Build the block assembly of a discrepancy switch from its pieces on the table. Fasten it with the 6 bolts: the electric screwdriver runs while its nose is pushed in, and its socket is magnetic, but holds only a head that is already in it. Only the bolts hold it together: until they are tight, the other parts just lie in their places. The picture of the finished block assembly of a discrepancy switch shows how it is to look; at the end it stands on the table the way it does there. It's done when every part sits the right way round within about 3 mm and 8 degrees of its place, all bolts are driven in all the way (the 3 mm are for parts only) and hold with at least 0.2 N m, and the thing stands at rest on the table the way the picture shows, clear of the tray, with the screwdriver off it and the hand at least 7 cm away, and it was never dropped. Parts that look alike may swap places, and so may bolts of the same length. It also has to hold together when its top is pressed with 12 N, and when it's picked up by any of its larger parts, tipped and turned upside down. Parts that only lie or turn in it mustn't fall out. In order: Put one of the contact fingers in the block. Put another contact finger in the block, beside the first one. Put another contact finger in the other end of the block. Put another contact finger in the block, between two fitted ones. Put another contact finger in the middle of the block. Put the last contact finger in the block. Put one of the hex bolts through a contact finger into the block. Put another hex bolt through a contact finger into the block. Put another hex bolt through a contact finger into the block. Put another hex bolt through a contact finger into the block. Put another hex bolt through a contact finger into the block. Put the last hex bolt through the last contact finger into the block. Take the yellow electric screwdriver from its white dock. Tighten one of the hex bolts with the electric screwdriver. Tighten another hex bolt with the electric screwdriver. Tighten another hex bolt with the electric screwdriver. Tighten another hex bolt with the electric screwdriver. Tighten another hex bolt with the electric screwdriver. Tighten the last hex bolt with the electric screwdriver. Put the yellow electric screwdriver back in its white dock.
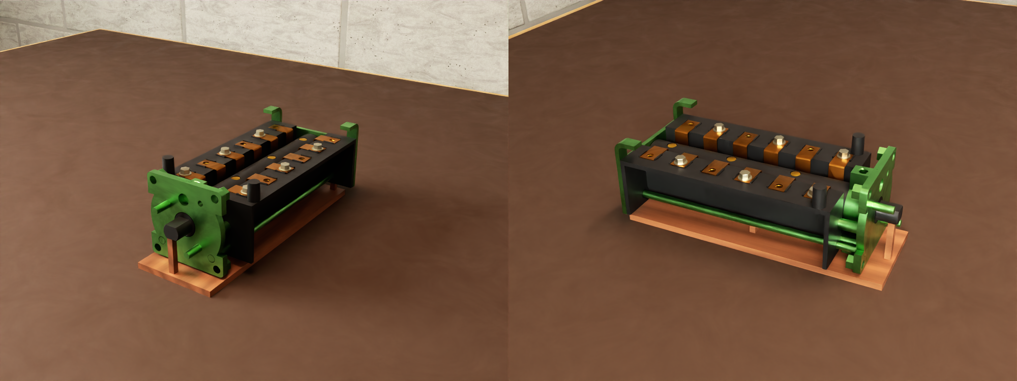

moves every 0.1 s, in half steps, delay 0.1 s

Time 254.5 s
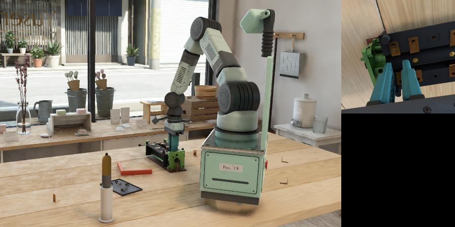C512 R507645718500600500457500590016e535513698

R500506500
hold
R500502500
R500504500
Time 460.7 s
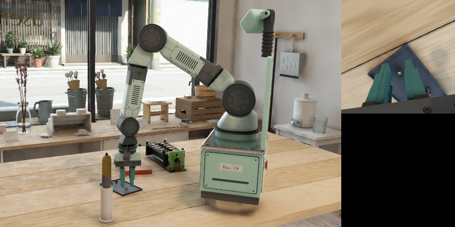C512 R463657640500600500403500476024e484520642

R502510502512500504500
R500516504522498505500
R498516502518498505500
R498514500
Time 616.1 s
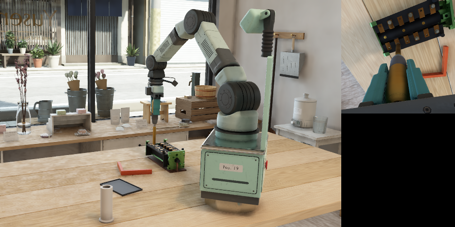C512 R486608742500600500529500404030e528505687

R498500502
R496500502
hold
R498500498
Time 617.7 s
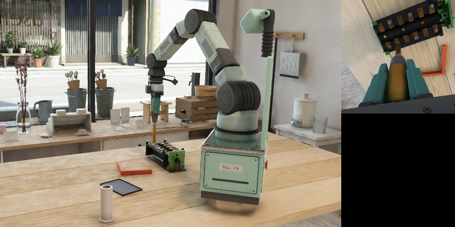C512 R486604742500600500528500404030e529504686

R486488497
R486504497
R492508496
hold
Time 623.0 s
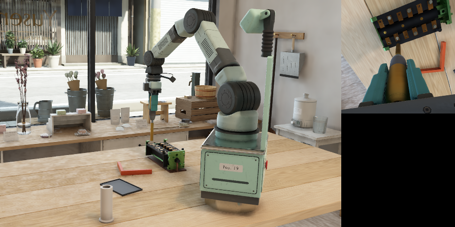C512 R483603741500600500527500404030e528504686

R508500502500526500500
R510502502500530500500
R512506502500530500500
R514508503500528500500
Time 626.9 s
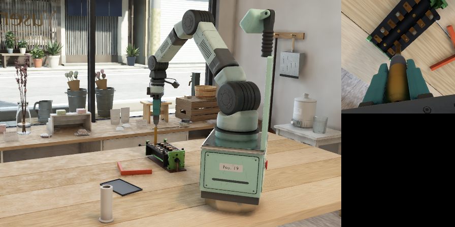C512 R487608742500600500486500401030e526505686

R496500498
R494498498
R492500498
R492500498
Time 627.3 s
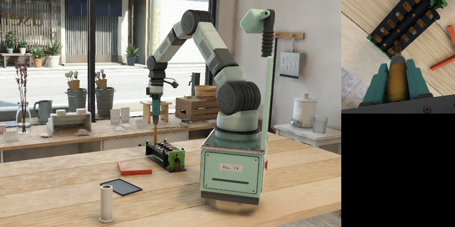C512 R486608742501600500486500401030e525505685

R492500496
hold
R500500498
hold
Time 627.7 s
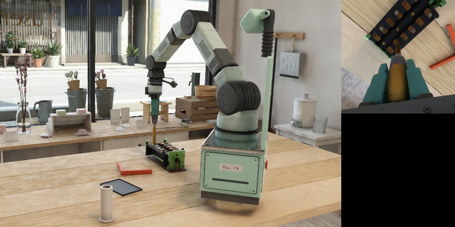C512 R486608741501600500486501401030e525505685

R502500500
R502500502
R500500504
hold
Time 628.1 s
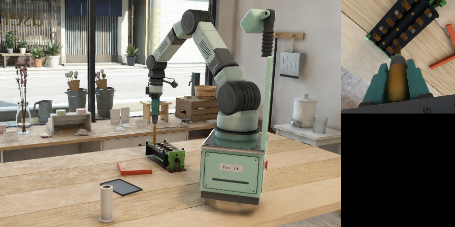C512 R486608742500600500486500401030e525505686

R496498502
R496498500
R498500498
hold
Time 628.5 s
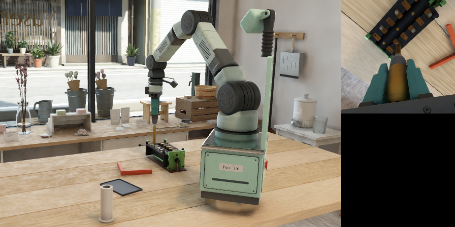C512 R486608742500600500486500401030e525505685

hold
hold
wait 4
R500490500
R500478500
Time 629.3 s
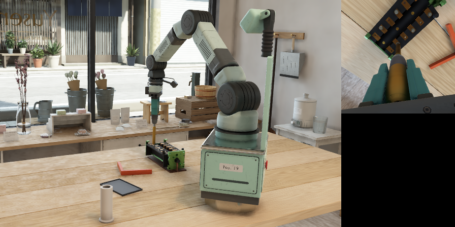C512 R486607741500600500486500401030e525504685

R496468502
R490468502
R486486501
R486504501
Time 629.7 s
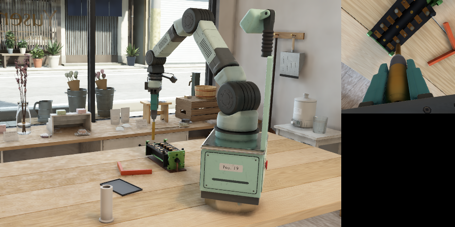C512 R484602742500600500486500401030e526503684

R490510502
hold
R500498500
hold
hold
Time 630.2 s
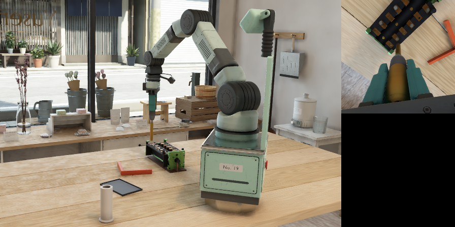C512 R483603742500600500486500401030e525504684

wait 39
R500500500500490500500
R502500502500476500500
R504500502500468500500
R506500502500466500500
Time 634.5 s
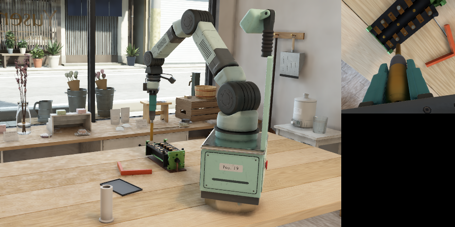C512 R483604742500600500501500400030e526504685

R508502500500466500500
R512504500500466500500
R510506500500466500500
R510506500500466500500
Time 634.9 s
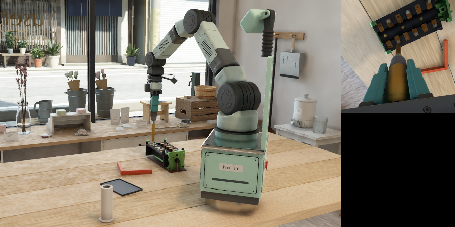C512 R485605742500600500526500403030e528504687

R506506498500466500500
R504506500500466500500
R500506500500476500500
R500506502
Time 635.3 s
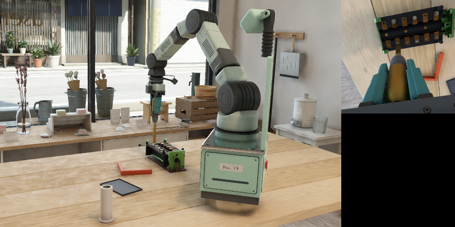C512 R486606742500600500548500412030e530505688

R500506500
R500504500
R500504500
hold
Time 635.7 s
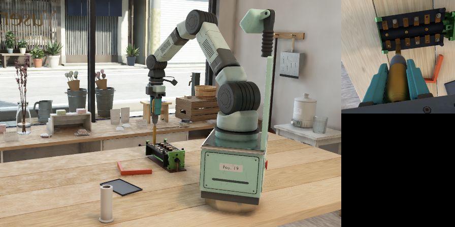C512 R486608742500600500548500412030e530505689

hold
hold
hold
hold
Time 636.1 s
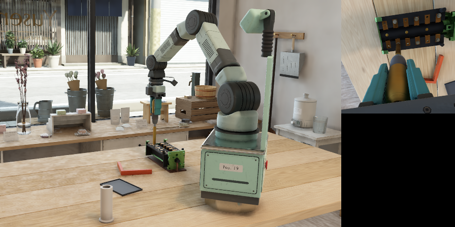C512 R486608742500600500548500412030e530505689

hold
hold
R502502500
R502504502
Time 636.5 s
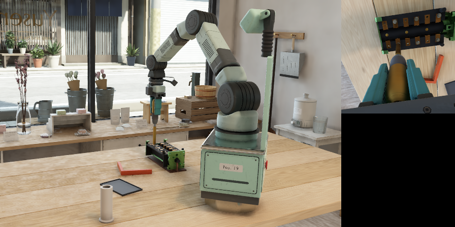C512 R486608742500600500548500412030e530505689

R502504502
R502504502
hold
R504502500
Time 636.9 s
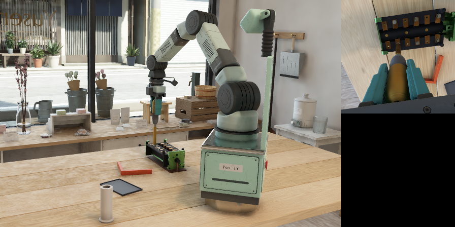C512 R486608742500600499548499412030e530506689

hold
hold
hold
hold
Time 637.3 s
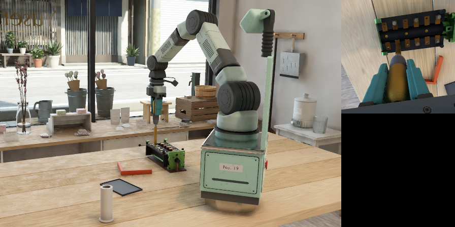C512 R487608742500600500548499412030e530505689

R498502502
hold
hold
R500502500
hold
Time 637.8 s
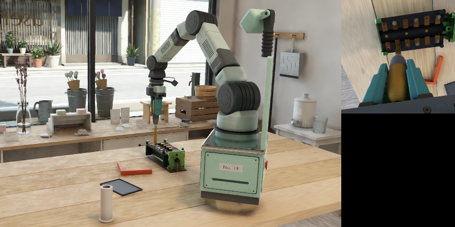C512 R487608742501600499548499412030e530506689

R500500500
R498500500
R496500500
R494500500
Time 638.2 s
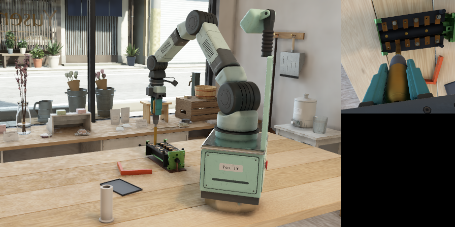C512 R487608742501600499548499412030e530506689

R492500498
R492500498
R492500496
R498500496
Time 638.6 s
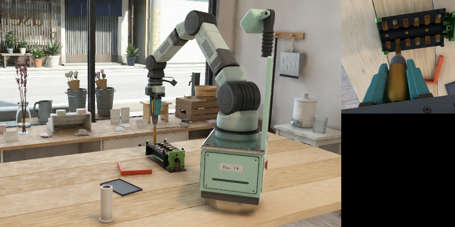C512 R486608742502600500548499412030e529506689

hold
R504500500
R502500502
R500500504
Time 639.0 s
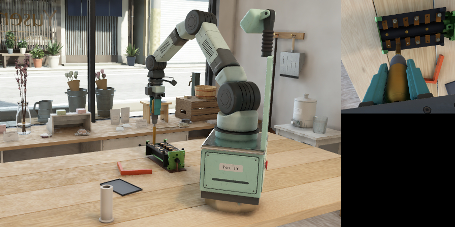C512 R486608742500600500548500412030e530505689

hold
R496500502
hold
R498500498
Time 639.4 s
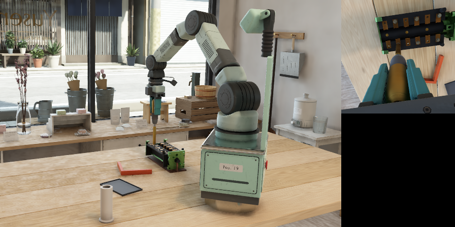C512 R485608742501600499548499412030e529506689

R500500498
hold
hold
hold
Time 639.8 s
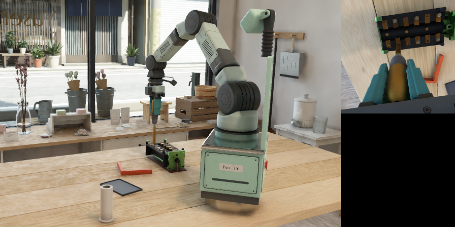C512 R485608742501600500548500412030e529506689

hold
hold
R500502500
R498506500
R498508500
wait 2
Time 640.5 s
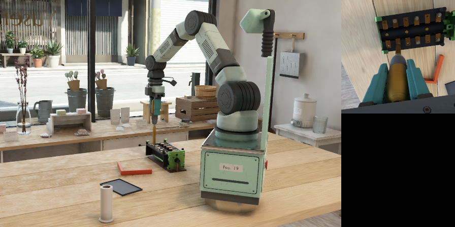C512 R485608742501600500548499412030e529506689

R500506498
R500508498
hold
hold
R498508500
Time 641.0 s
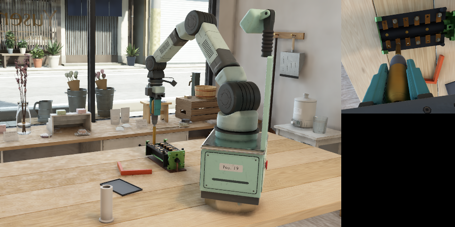C512 R486608742501600500548500412030e529506689

hold
hold
hold
hold
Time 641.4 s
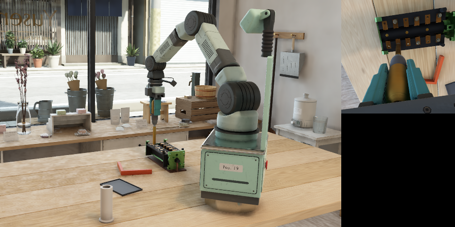C512 R485609742501600500548499412030e529506689

R498508498
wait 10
R498508498
hold
hold
hold
hold
hold
hold
R498510500
R498508500
hold
R498508498
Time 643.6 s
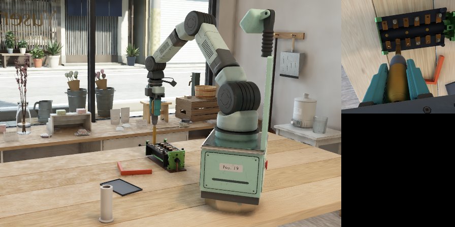C512 R485609742501600500548499412030e529506689

hold
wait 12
R498500498
R500494498
R500494498
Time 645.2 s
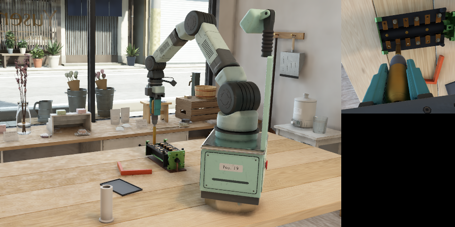C512 R485608742501600500548499412030e529506689

R500498500
hold
hold
hold
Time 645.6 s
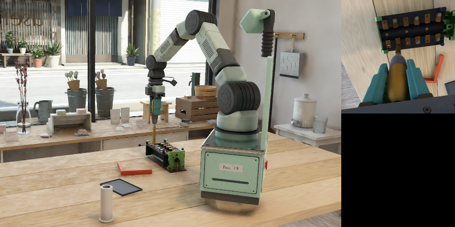C512 R486608742500600500548500412030e529505689

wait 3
R496500500
R496500498
hold
R502502498
R504500498
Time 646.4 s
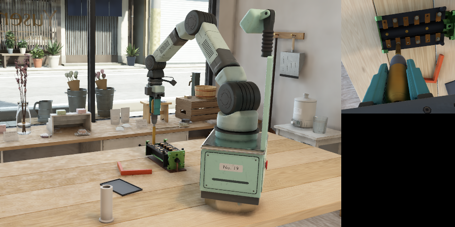C512 R485608742501600500548500412030e529505688

R504500500
R502500504
R500500504
R496500502
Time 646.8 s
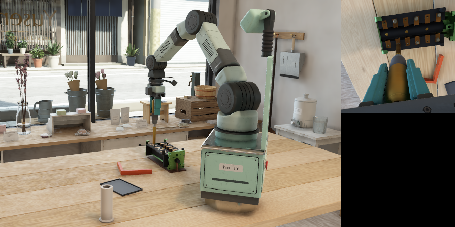C512 R486608742500600500548500412030e529506689

hold
hold
R500500498
hold
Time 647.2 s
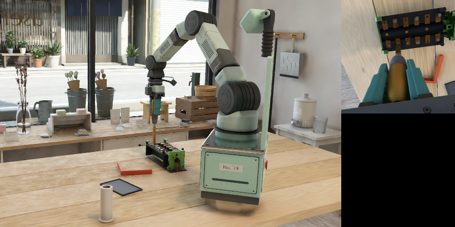C512 R485608742501600500548499412030e529506689

hold
hold
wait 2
R498500498
hold
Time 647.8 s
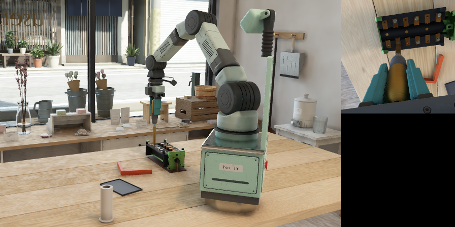C512 R485608742501600500548500412030e529505689

R498500496
R500500498
R502502500
R504502504
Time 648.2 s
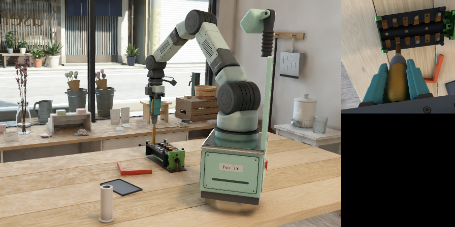C512 R485608742500600500548500412030e529505688

R502500504
R498500502
R496500502
R494500500
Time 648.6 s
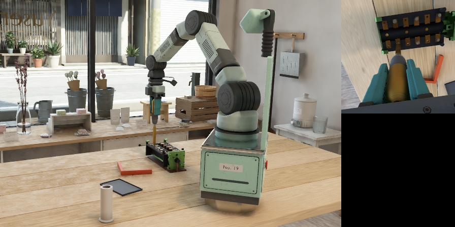C512 R486608742501600500548499412030e529506689

R496500498
R498500498
hold
hold
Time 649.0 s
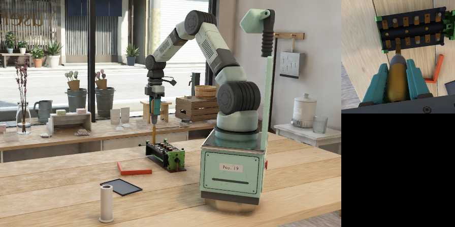C512 R485608742501600500548499412030e529506689

hold
hold
R500502500
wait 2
R500498500
R500488498
R500474498
R496468498
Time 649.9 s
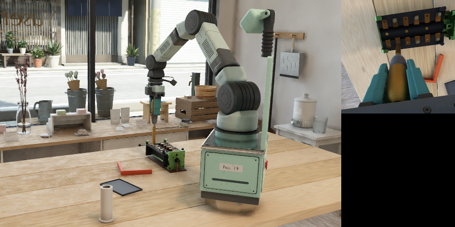C512 R485606742500600500548500412030e530504688

R492472496
R490488492
R490502492
R494506496
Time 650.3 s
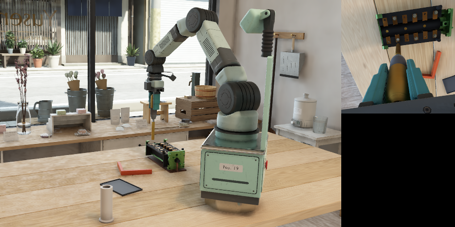C512 R484602740500600500548500412030e529503686

hold
hold
hold
hold
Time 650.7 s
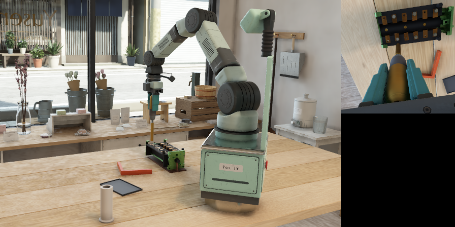C512 R483603740500600500548500412030e529504687

hold
hold
hold
hold
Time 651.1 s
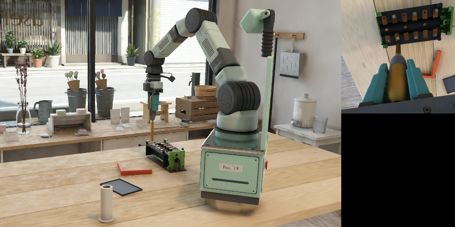C512 R483603740500600500548500412030e529504687

hold
hold
hold
hold
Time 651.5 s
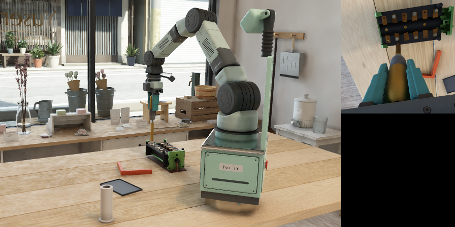C512 R483603740500600500548500412030e529504687

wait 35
R502500502
R506502504
R512504508
R514508507
R512512508
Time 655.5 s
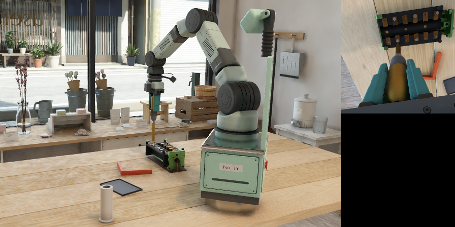C512 R485604741500600500548500412030e530504687

R508514506
R504512504
R502508502
R500506500
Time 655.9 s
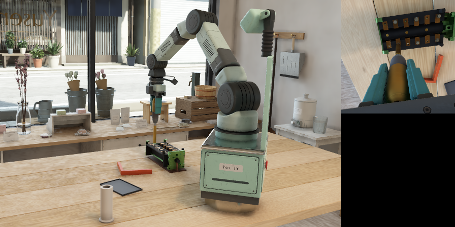C512 R486607742500600500548500412030e530505689

R500504500
R500504500
hold
hold
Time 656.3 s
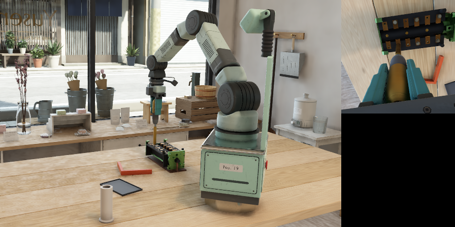C512 R486608742500600500548500412030e530506689

hold
hold
hold
hold
